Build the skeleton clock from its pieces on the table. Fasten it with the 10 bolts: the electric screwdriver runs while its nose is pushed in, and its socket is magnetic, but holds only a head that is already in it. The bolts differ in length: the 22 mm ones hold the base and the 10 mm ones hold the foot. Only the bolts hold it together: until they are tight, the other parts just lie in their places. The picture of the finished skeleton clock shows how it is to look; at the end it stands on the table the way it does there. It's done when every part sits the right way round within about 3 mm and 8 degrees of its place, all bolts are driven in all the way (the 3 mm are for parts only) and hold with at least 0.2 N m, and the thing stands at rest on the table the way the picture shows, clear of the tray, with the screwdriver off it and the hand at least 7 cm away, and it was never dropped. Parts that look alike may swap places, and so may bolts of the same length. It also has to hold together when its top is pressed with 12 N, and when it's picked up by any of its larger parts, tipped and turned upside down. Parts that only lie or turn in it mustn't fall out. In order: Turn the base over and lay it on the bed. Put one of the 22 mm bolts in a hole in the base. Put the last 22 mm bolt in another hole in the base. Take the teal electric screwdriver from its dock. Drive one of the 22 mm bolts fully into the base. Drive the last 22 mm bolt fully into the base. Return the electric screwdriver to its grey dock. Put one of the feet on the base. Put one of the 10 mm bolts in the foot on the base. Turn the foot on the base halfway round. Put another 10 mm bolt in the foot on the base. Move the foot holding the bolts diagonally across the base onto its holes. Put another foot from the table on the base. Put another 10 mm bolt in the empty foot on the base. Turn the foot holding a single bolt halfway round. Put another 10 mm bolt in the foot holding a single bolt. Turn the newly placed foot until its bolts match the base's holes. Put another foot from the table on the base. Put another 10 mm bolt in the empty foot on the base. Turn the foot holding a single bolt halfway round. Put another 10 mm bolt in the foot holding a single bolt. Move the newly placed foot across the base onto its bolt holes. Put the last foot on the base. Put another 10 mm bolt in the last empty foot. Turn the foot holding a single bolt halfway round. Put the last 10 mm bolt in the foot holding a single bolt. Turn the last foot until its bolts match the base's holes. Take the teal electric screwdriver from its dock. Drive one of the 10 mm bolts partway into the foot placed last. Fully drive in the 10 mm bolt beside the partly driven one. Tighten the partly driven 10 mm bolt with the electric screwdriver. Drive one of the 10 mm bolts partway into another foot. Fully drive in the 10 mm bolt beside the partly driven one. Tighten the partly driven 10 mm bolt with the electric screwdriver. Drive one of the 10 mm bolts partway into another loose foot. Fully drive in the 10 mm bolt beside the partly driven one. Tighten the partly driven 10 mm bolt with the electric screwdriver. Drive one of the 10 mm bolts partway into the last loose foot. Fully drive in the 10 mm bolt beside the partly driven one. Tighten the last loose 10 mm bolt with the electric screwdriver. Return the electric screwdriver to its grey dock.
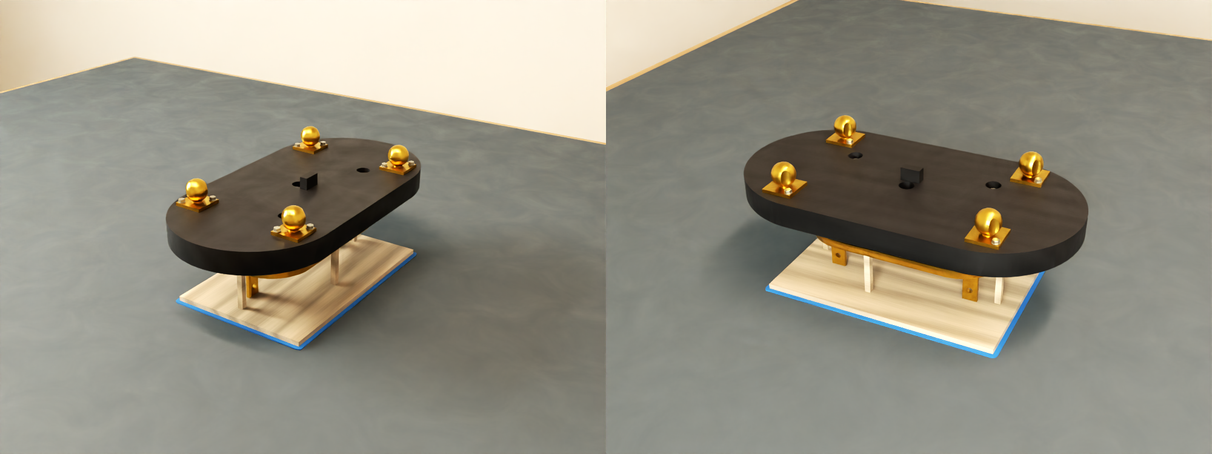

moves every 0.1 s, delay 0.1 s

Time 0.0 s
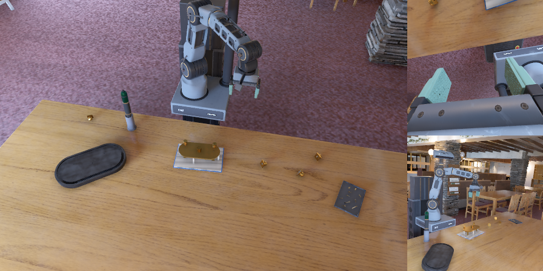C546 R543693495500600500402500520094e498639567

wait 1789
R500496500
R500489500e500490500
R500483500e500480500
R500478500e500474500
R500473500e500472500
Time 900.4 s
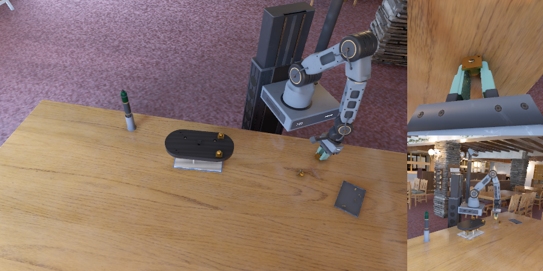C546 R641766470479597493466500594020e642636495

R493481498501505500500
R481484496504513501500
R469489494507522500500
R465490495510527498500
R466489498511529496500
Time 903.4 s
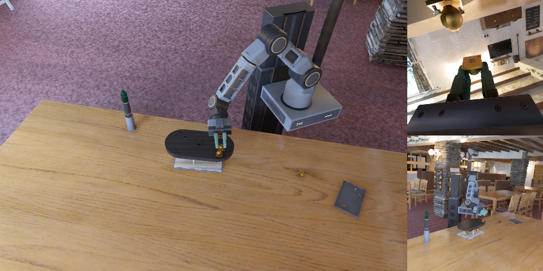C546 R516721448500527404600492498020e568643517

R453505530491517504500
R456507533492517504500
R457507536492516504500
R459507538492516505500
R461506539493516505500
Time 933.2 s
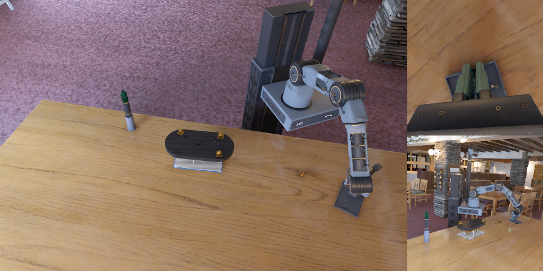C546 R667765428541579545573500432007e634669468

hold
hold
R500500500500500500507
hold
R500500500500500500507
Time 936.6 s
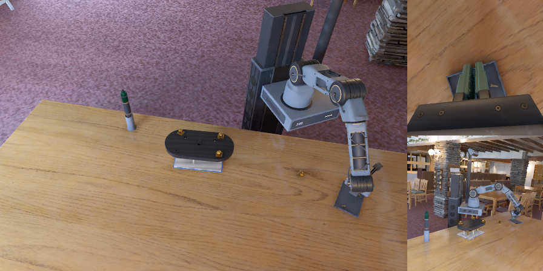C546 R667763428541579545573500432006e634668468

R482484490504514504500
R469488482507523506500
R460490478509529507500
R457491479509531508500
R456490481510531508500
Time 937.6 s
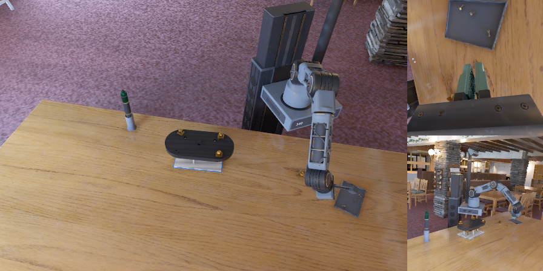C546 R626749411557580520482536409006e610662470

R449489493512531503500
R449489495512531502500
R449490497512531501500
R448489499512531501500
R448490502513531500500
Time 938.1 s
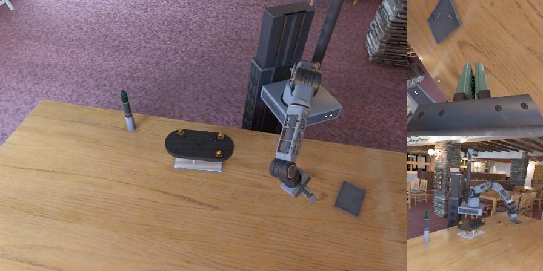C546 R598743408561579503434552446006e596661474

R449491505513531500500
R448491507512531499500
R449492508512530498500
R448493511512531497500
R448494513512531496500
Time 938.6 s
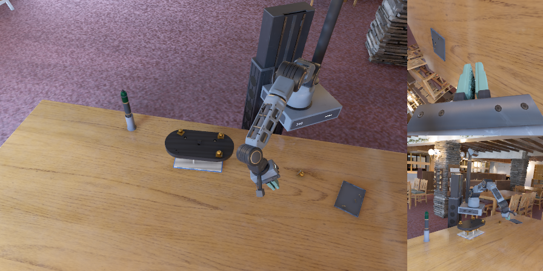C546 R569738412559579486421561505006e583660481

R453495514511528496500
R460497514509524497500
R471497511507518498500
R480498508505512498500
R489500504502507499500
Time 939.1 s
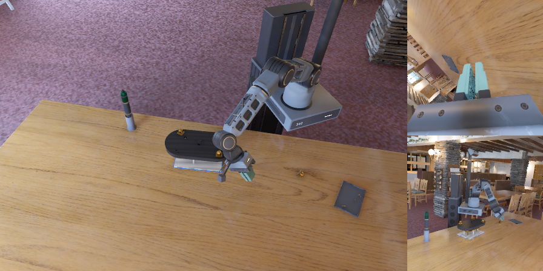C546 R547736419555579473437561549006e573661488

hold
hold
R500500500500500500500
hold
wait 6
R497499502501502499500
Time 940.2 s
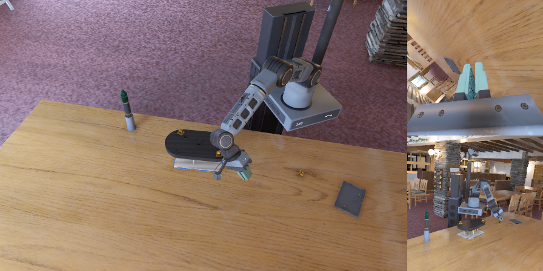C546 R545736420554579471439560552006e572661489

R491499505502506498500
R482498509504511498500
R474497514506517497500
R465495520508522495500
R458493525508526493500
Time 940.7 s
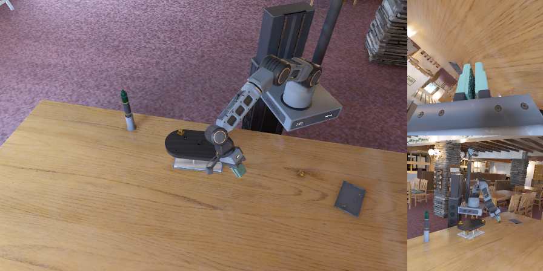C546 R538735424552579467452559565006e569661492

R455491528509529492500
R456490531509530492500
R458491532508529492500
R459493534508528491500
R460496537507529490500
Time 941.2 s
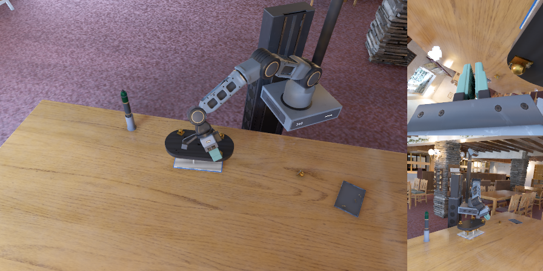C546 R514730440542578454503550587006e560660504

R462498538507530489500
R464498540507529489500
R465498541506528489500
R466498543505529489500
R469497543505529488500
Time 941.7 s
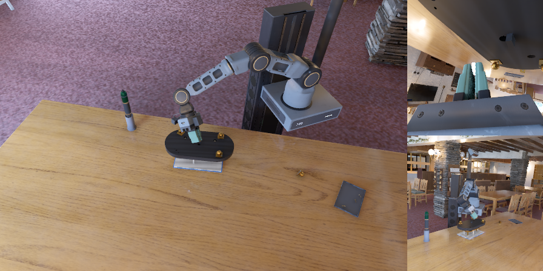C546 R493729462530577443559532574006e554662517

R472498544504529488500
R473500546504529488500
R477507542503526488500
R481518535503522489500
R487525524502516492500
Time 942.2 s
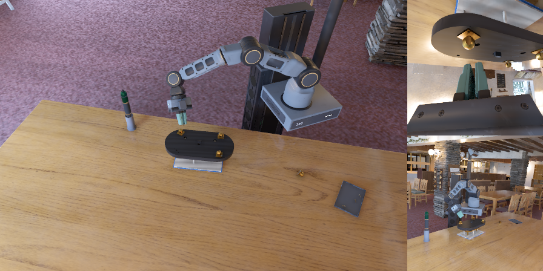C546 R478729487515576437594509534006e550663530

R495524509501508496500
R499520501501503499500
R500514498
R501508498
hold
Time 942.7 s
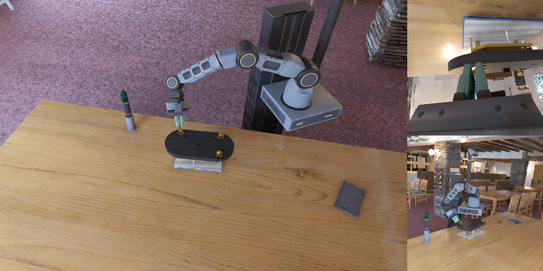C546 R474740493511576436598501518006e547669532

hold
hold
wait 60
R500500500500501499500
R500501499501501496500
R500501499501500495500
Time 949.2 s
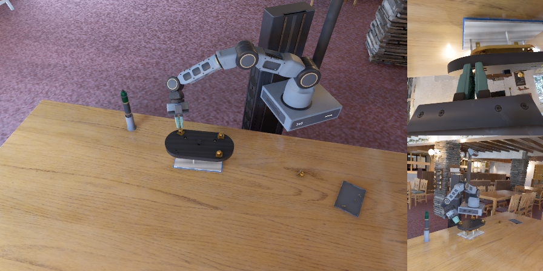C546 R475741492511576436598501518006e547670532

R501501499501500497500
hold
hold
hold
hold
hold
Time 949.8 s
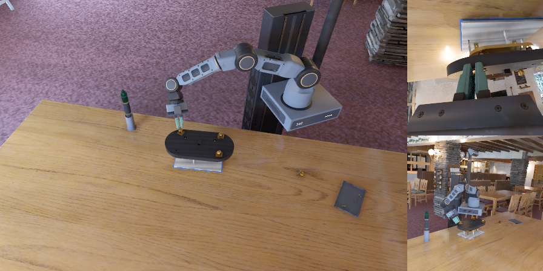C546 R475742492515577437598496518006e546672532

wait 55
R500501500
R499503500500499500500
R499504500
R500503500
R501502500
R501503500
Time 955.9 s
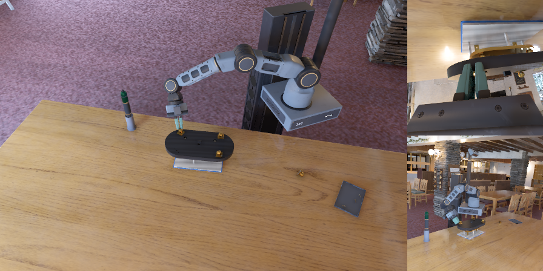C546 R475743492515577437598496519006e546673532

R500502500
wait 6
R500500500500500500515
R500500500500500500506
hold
hold
hold
hold
hold
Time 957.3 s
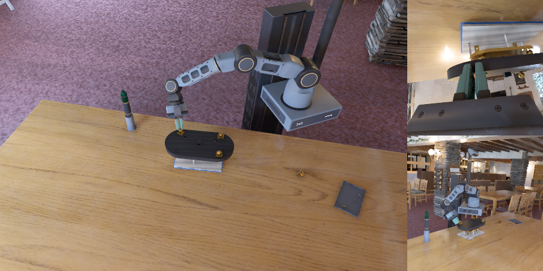C546 R475744492515577437598496519006e546674532

hold
R500499501
R500496503
R499494505
R498493505
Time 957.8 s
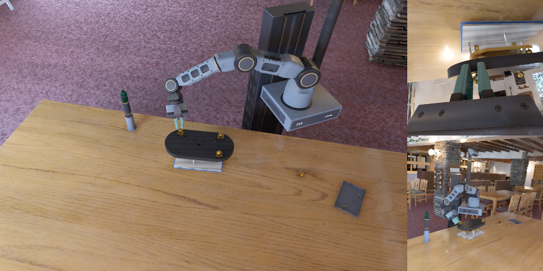C546 R475742493515577437598496518012e546673532

R498494505
R499496503
hold
hold
hold
hold
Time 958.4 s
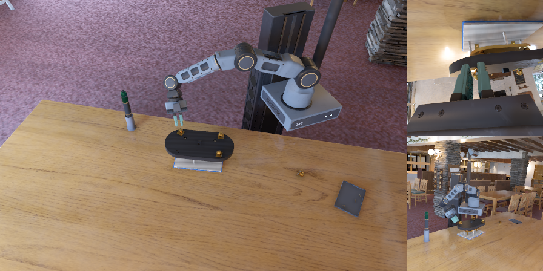C546 R474740495515577437598496518012e546672533

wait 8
R500500500500500500504
R501497499
R502492498502499500505
R503483496507497501500
R505476493511496501506
R506480491517496502500
R506492490523497503505
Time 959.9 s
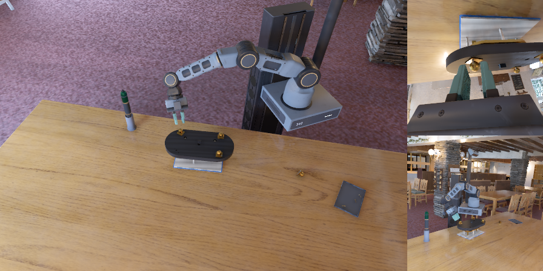C546 R475734493517582445598495522023e548668530

R504500490526499505500
R501503490526500507504
R499505491523500509500
R496507491520500511500
R497506493513500508500
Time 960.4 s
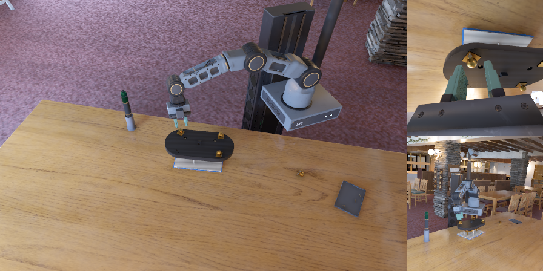C546 R477733488508599488598495521032e552664518

R499507497505500503500
R500505500
hold
hold
R500500500
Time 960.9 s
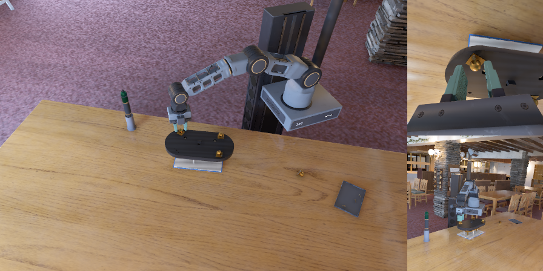C546 R476735486500600500598500521032e553665515

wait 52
R500502500
R500505500
R500507500
R500509500
R500509500
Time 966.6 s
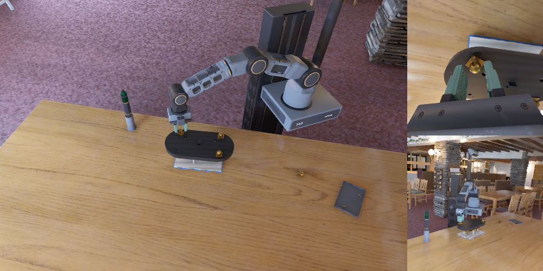C546 R476737486501600500598500521032e553666514

R501508500
R501505500
R500502500
hold
hold
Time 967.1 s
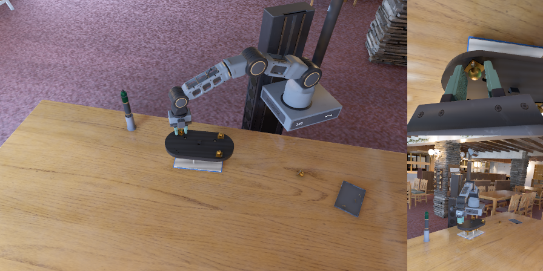C546 R476741486500600500598500521032e552667514

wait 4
R500500500500500500496
hold
hold
hold
R500500500500500500496
hold
R500500500500500500496
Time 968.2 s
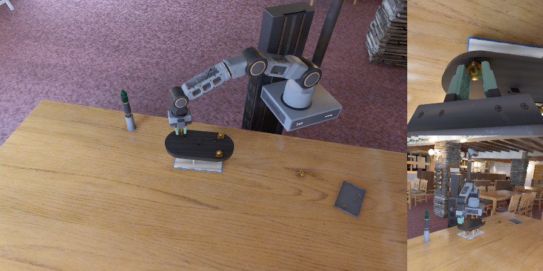C546 R476741486500600500598500521024e552667514

hold
R500500500500500500496
hold
hold
R500500500500500500506
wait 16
R500499500
R500497500
R500494500500499500500
